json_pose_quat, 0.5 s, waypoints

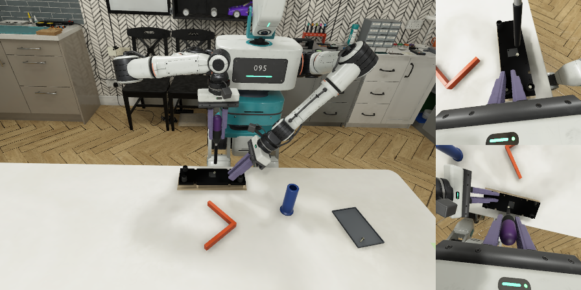R 339 -163 218, 1 0 -100, 8 -100 0, 31. L 370 -99 57, 0 -61 -79, -100 0 -1, 14. Base. Camera 1098 -203 718, -81 5 -58, 3 100 4
{"right": {"position": [0.339, -0.163, 0.218], "rotation": [0.000, 0.999, 0.041, 0.005], "gripper": 0.031}, "left": {"position": [0.370, -0.099, 0.057], "rotation": [0.227, 0.668, -0.670, 0.231], "gripper": 0.014}, "base": [0.000, 0.000, 0.000]}

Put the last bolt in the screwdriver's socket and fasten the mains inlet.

{"right": {"position": [0.340, -0.163, 0.225], "rotation": [0.001, 0.999, 0.043, 0.004], "gripper": 0.021}, "left": {"position": [0.397, -0.060, 0.112], "rotation": [0.177, 0.579, -0.761, 0.233]}}
